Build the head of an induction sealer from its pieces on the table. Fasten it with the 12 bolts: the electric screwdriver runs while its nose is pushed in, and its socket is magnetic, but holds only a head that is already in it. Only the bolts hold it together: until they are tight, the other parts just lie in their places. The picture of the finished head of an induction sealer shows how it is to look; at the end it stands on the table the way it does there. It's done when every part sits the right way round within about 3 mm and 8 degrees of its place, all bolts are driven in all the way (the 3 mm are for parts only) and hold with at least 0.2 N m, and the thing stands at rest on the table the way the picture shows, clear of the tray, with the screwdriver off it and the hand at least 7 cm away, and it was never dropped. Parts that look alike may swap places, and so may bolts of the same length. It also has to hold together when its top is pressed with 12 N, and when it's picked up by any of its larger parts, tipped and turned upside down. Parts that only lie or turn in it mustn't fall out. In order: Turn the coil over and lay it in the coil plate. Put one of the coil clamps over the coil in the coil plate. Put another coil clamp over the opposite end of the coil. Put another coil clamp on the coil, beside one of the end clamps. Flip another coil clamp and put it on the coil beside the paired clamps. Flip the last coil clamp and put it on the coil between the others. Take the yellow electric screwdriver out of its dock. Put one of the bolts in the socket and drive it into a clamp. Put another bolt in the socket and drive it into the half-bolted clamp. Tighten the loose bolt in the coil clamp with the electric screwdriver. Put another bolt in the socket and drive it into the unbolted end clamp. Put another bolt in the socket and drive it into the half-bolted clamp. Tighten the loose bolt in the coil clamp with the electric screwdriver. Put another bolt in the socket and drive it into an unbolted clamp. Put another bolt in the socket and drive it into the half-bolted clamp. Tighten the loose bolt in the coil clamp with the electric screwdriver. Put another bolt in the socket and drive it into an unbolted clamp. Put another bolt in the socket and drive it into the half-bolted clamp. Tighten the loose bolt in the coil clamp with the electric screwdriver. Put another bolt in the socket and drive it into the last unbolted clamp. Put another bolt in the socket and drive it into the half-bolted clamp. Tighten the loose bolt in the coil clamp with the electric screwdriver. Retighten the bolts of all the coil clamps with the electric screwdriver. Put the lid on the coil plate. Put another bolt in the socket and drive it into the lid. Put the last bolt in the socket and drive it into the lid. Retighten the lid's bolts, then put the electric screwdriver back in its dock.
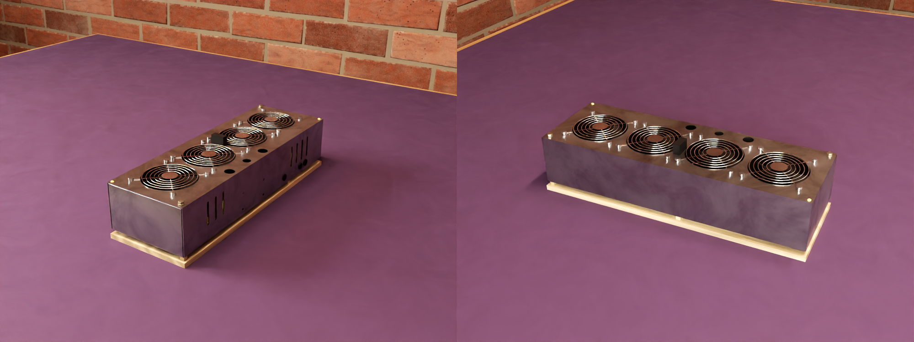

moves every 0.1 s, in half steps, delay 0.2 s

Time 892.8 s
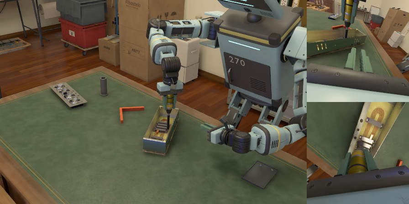C529 R521696591501600496406500467032e504625666 L557702564444518581582501557012e661690547

R500508498
R500510502
R500514502
R500514502e500500498
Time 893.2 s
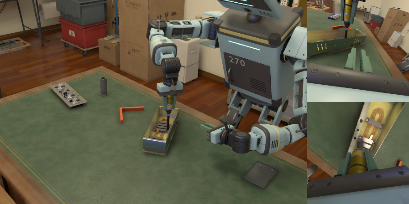C529 R520697590501600497406500467032e504626665 L557702564444518581582501557012e661690547

hold
hold
hold
hold
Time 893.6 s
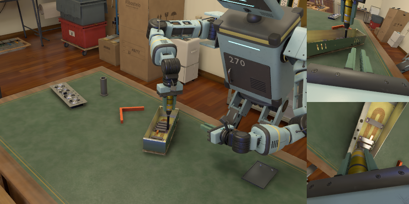C529 R520698590501600497406500466032e504625665 L557702564444518581582500557012e661690547

hold
hold
R500502500
R500496502
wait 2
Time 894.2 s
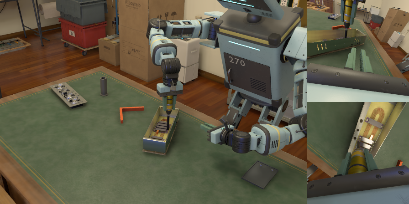C529 R520697590501600497406500467032e504625665 L557702564444518581582501557012e661690547

R500508500
R500512502
R500512502
hold
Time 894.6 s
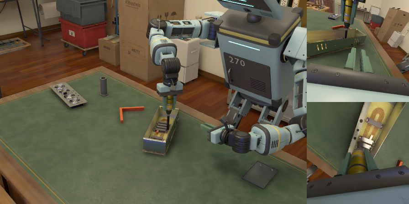C529 R520698590501600497406500467032e504625665 L557702564444518581582501557012e661690547

hold
R500506502
R500500502
R500496502
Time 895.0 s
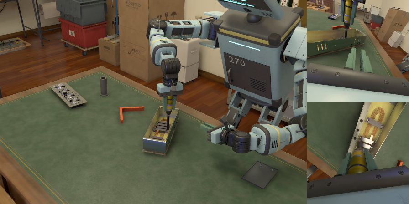C529 R520698590501600497406500467032e504625665 L557702564444518581582501557012e661690547

R500498502
hold
hold
hold
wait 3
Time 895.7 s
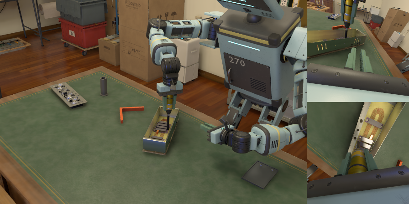C529 R520697590501600496406500467032e504625666 L557702564444518581582501557012e661690547

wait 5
R500500500502496500500
R498498498502492500500
hold
R500496500
R500490500
R500488500
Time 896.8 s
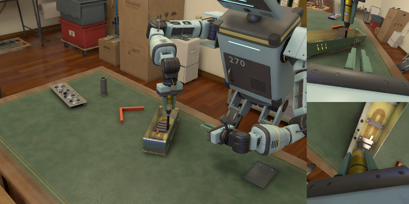C529 R520697590502600497407500464032e504625665 L557702564444518581582501557012e661690547

R500488500
hold
hold
hold
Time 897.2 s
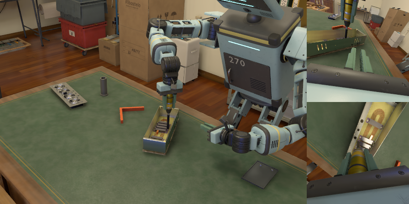C529 R520695590501600497407500464032e504624665 L557702564444518581582501557012e661690547

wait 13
R500496500
R500486500
R502478504
R508482521
R515492535
